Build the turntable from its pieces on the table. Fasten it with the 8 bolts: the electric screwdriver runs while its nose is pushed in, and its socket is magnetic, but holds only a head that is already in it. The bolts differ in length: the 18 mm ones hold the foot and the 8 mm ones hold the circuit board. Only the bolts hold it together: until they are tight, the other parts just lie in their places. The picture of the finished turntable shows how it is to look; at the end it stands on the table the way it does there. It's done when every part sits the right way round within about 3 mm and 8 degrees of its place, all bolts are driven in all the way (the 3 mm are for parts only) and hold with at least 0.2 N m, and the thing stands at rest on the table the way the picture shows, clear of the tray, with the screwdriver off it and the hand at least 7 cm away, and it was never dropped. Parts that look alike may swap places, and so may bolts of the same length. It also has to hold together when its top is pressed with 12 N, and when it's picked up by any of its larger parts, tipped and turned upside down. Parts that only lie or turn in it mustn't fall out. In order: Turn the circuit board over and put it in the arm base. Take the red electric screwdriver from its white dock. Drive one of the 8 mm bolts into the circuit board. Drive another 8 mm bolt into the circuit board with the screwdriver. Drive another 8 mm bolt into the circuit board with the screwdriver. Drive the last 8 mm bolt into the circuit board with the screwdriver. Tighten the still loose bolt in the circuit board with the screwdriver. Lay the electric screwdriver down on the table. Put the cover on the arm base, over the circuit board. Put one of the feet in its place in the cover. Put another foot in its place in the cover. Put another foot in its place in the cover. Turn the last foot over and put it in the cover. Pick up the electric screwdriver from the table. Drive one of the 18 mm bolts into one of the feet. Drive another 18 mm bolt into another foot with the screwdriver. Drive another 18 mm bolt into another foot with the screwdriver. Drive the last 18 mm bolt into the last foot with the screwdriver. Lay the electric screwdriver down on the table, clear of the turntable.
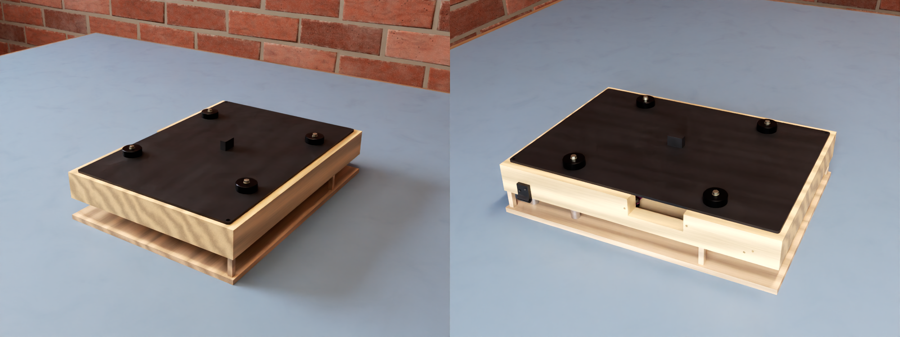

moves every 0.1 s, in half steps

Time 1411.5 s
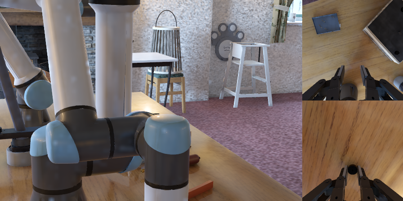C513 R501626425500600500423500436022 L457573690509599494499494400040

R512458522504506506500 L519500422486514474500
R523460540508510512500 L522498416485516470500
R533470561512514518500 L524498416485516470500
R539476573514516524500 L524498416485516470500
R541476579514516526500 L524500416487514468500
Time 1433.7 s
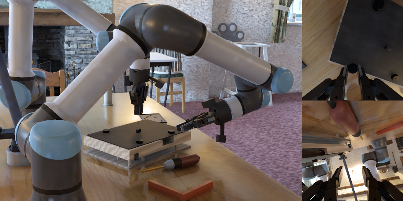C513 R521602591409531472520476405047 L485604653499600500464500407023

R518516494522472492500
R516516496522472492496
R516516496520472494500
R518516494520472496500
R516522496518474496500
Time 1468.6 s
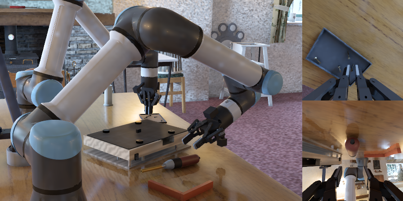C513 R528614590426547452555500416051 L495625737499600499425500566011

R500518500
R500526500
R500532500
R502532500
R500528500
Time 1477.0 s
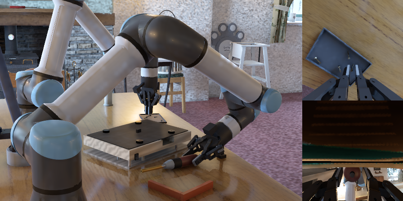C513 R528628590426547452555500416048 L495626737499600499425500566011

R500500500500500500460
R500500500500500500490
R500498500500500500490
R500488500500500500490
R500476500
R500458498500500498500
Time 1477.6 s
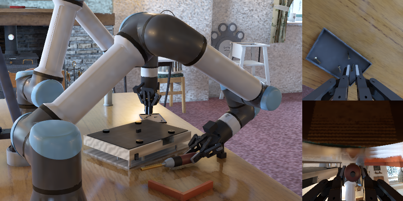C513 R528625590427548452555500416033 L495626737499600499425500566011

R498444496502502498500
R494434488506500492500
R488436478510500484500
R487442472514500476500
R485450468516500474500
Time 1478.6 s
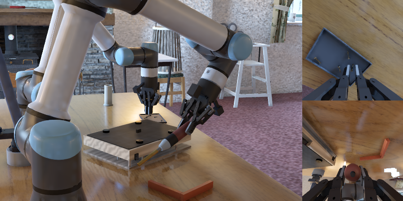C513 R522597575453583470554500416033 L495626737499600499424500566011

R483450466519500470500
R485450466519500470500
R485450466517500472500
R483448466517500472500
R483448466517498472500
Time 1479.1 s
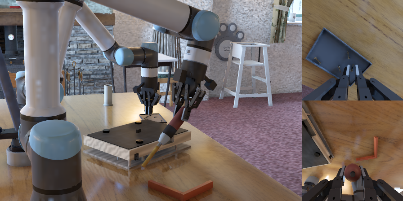C513 R517584565479597486554500416033 L495626737499600499425500566011

R483448466517498472500
R485448466519500472500
R485448464519500470500
R485448464517500470500
R485448466517500472500
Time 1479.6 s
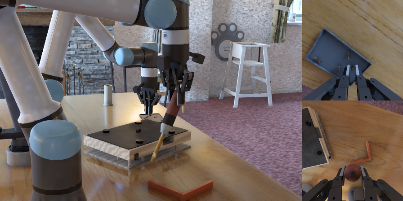C513 R513570555507600504555500416033 L495626737499600499424500566011

R483448466519500472500
R483448466517500472500
R485450466517500472500
R487456470514500476500
R488464474512500480500
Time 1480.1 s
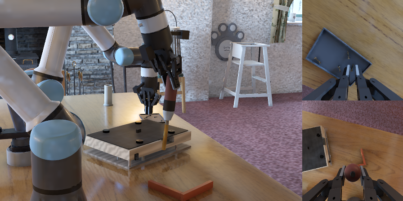C513 R509557546532593520555499416033 L495626737499600499424500566011

R490474482510500486500
R494482488506500490500
R498490494
hold
R500498500
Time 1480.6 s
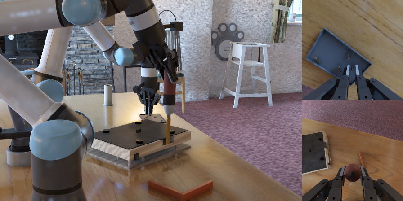C513 R507553543539589525555499416033 L495625737499600499425500566011

hold
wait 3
R500498500502500498500
hold
R500498500500500500500
hold
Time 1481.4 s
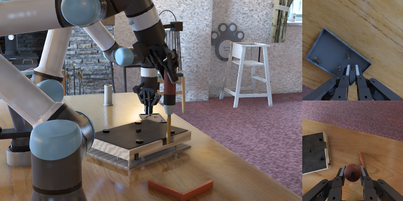C513 R507553543539588525555500416033 L495626737499600499424500566011

hold
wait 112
L500502500
L498506498
L498510498
L498510500
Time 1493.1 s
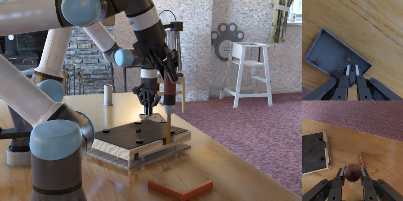C513 R507553543539588525555499416033 L494627737499600499425500566011

L498508500
L500508500
L500508500
L500508500
L500500500
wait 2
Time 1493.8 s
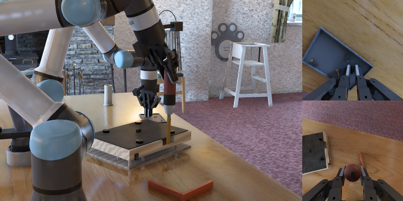C513 R507553543539588525555499416033 L494629737499600499425500566011

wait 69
L500502500
hold
hold
L500502500500500500495
L500502500500500500495
hold
hold
hold
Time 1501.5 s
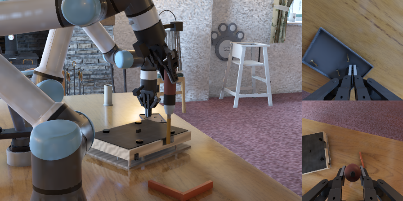C513 R507553543539588525555499416033 L494629737500600499424500566002

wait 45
R500498502
R500498512 L500490500
R498498526 L500476498
R497498546 L502462496498492500500
R497496562 L502458494494484502500
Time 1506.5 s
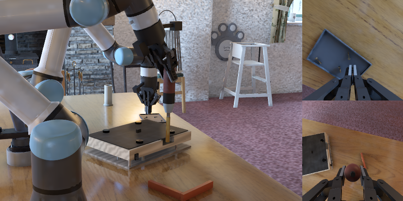C513 R507553547539588525555499416033 L494625736500600499424500565002

R497496578 L502468492490476504500
R496496590 L502486488488472504500
R496496596 L502494486488468506500
R496494596 L502494484486466506500
R496494596 L502496486486466508500
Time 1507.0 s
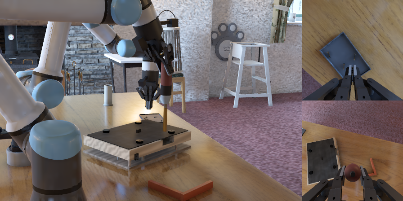C513 R506552574539589525555499416033 L495619733497599488408502540002

R496496596 L502496486488466508500
R496496596 L502498486488468510500
R496496594 L502496486488468510500
R496496596500498500500 L502496486488466510500
R496496596 L504496486488466510500
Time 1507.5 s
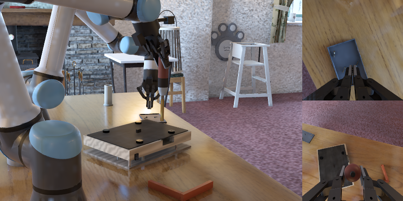C513 R505551600539589525555499416033 L496618729495597476400497509002

R494496596 L502496486488468512500
R494496594 L502494486488468514500
R496496594 L504496486488468514500
R496496594502498498500 L504496486490468514500
R496494594 L502496486490470516500
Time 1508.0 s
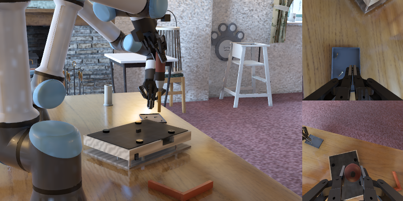C513 R503551624539589524555499417033 L497617725492593465403485482002

R498494594 L502496484488470516500
R498496594 L502496486488470516500
R498496594 L502494486490470518500
R498496596 L502496486490470520500
R498498594 L502496486490470520500
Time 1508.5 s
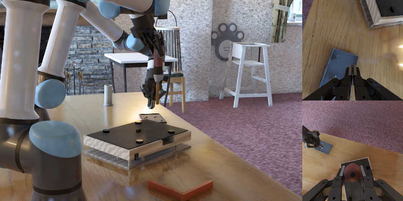C513 R501550654539588525555498417033 L497615721489587452418465455002

R498496594 L502496486490470520500
R498494590 L502496486490472520500
R501494578502498500500 L502496486490472522500
R499496566 L502494486492472522500
R499496546 L502494486492474522500
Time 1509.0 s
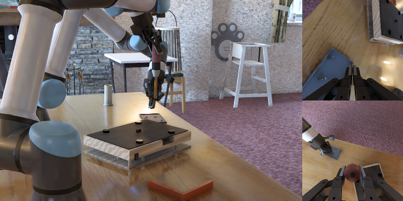C513 R500550677539589525556499417033 L498614717487580442442446439002

R501496528 L504494486490474524500
R502496512 L504496486490474524500
L504496486492474524500
L502494486492474526500
L502494486492476526500
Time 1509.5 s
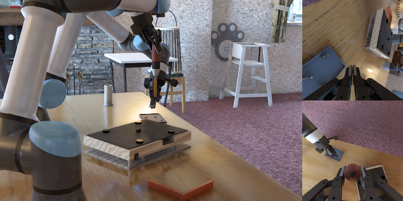C513 R500549681539588526556499417033 L499612713485572432473431433002

L502496488492478526500
R500498500 L502496486492478526500
L502496486491476528500
L504494486491478528500
L504496486491480528500
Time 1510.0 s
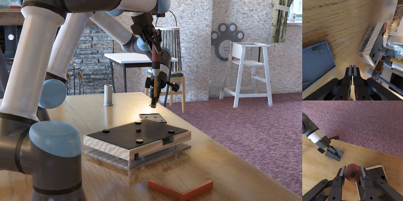C513 R500549681539588526556499417033 L500611709484562423507423436002

L502496486491480530500
L502494488491480530500
L502494488491480530500
L502496486491482532500
L504494486491482532500
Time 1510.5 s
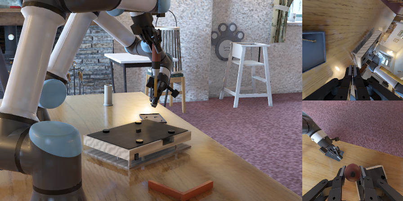C513 R500549681539588526556499417033 L501610706482551416540426446002

L504494486493484532500
L502496486493484532500
L502496484493484532500
L502496486491486532500
L504494486491486532500
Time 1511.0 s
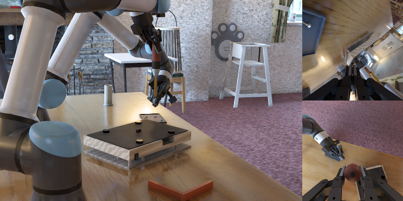C513 R500549681539588526556499417033 L501608702481540410568440459002

L504494486493486534500
L502494486493488534500
L502496488493490534500
L502496488493490534500
L502496486491490536500
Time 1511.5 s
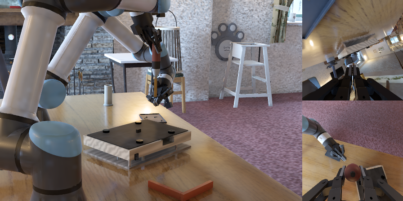C513 R500549681539588526556499417033 L502607698480528406589464471002

L502494486493492536500
L502494484493492534500
L500496478493492534500
L499500470493494532500
L495502458496496524500
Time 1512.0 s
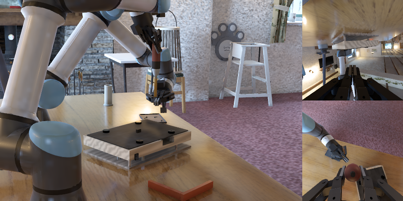C513 R500549681539588526556499417033 L503605692480516403597493479002

L491504452496498516500
L491504460498500508500
L495504472
L496500484
hold
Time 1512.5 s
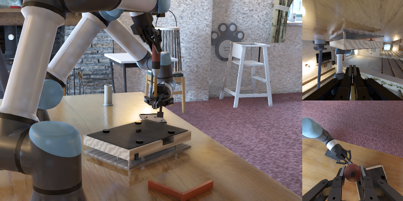C513 R500549681539588526556499417033 L501606683479512403598501479002

hold
hold
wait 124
R500502500
R498512500
R498522498
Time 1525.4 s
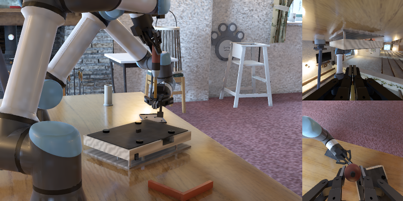C513 R500551680539588526556499417033 L501606683480513403598500479002

R498524500
R500518500
R504510500
R504504502
R498502504
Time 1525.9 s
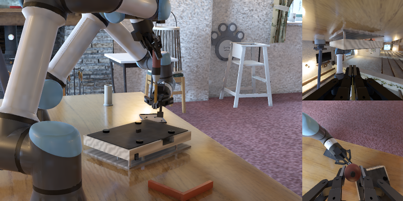C513 R501555681539588526556499417033 L501606683480513403598500479002

R492500502
R492498496
R496498494
R502500494
R506500496
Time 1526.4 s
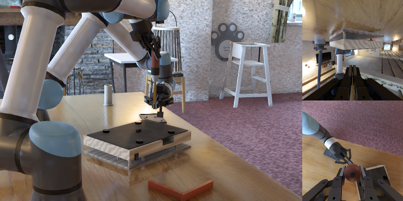C513 R500555680539588526556499417033 L501606683480513403598500479002

R506500502498500500500
R504500506
R498500504
hold
R496498498
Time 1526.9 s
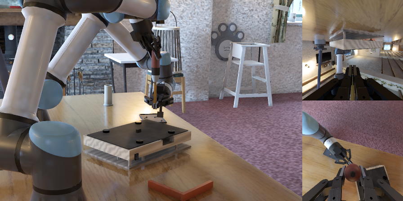C513 R500556681539589525556499417033 L501606683480513403598500479002

R498498496
R500498496
R504498498
R504500500
R502500502
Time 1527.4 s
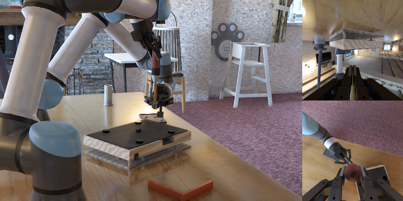C513 R500556680539589526556499417033 L501606683480513403598500479002

R498500504
hold
R498498500
R500498498
R500498498
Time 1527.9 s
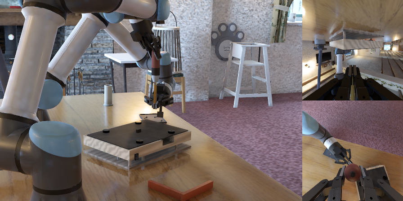C513 R500556680539589525556499417033 L501606683480513403598500479002

hold
hold
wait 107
L500500500500500500505
hold
hold
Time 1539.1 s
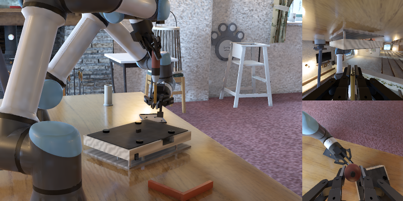C513 R500556680539588525556499417033 L501606683480512403598500479011

hold
hold
hold
hold
hold
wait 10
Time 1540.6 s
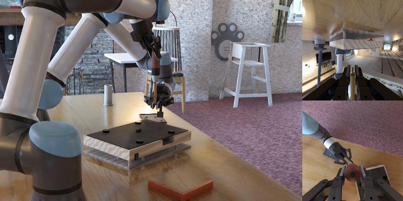C513 R500556680539589525556499417033 L501606683480512403598500479011

hold
hold
hold
hold
hold
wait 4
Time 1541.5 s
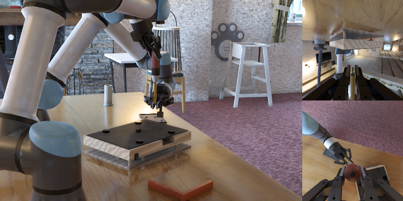C513 R500556680539589525556499417033 L501606683480512403598500479011

hold
hold
hold
hold
hold
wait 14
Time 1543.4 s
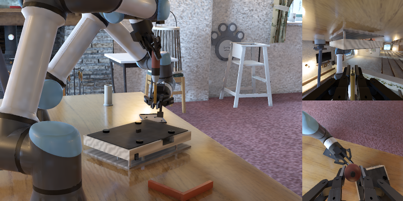C513 R500556680539589525556499417033 L501606683480512403598500479011

hold
hold
hold
hold
hold
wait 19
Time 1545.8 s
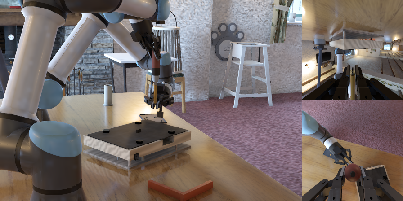C513 R500556680539589525556499417033 L501606683480512403598500479011

hold
hold
hold
hold
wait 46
R500496500 L502500502
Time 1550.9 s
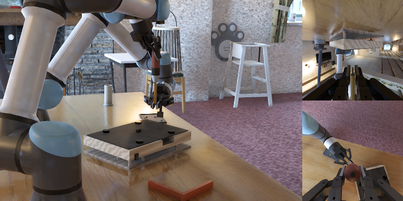C513 R500556680539589525556499417033 L501606683480512403598500479011

R500484500 L504498514
R498474496 L507498528502500500500
R488472486 L507498542506500498500
R477478472 L507500548512500494500
R463490453 L507500542518500490500
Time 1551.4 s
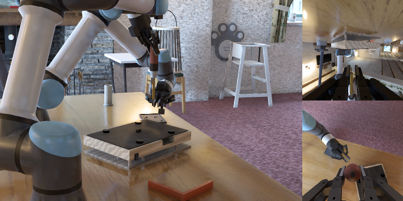C513 R498551677539588525556499417033 L503606692480518404598499480011

R451500437 L503504536522502488500
R443506429 L501506534528502487500
R439506427 L499508534532502485500
R439504425 L499506534534504485500
R439504425 L501506536536504485503
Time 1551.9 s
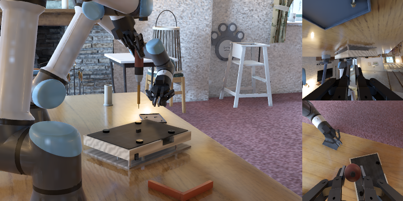C513 R484552660539588526556499417033 L503608700482541411597493477011

R441506425 L501506536536506485500
R441504425 L501506536536506485500
R441504425 L501508536536506485496
R439504427 L501508536536506485500
R441506427 L501508536534506485500
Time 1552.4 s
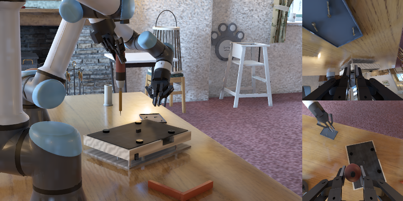C513 R467554637539588526556499417033 L503610712485572432594489468009

R445506431 L501506538536508487500
R457514445 L501508536536508487500
R471522461 L501508536536508487500
R486526482 L501508536536508489500
R494522494500498500500 L501506536536508489503
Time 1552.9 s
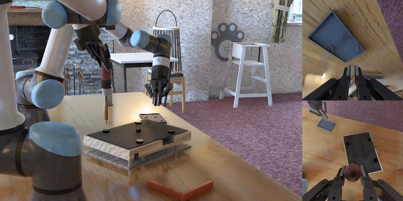C513 R457559624539588526556499417033 L503612722491591460590490457009

R498512500 L501506536536508489503
R500502500 L501508536536510491497
L499516536536510491500
L499526532534508491500
L500540524526506494500
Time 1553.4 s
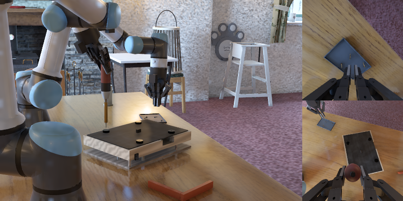C513 R457561624539588526557499418033 L504616732498600491585497448008

L500550516518504496500
L500544506
L500530500
L500516500
hold
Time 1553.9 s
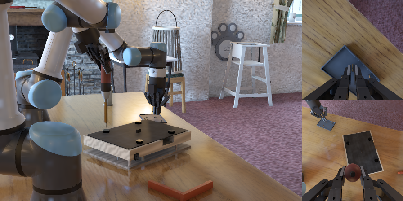C513 R457561624539588526557499418033 L504625734499600499584500446008

hold
hold
hold
hold
hold
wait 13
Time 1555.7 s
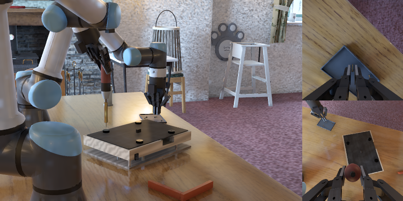C513 R457561624539588526557499418033 L504625734499600499584500446008

hold
hold
hold
hold
hold
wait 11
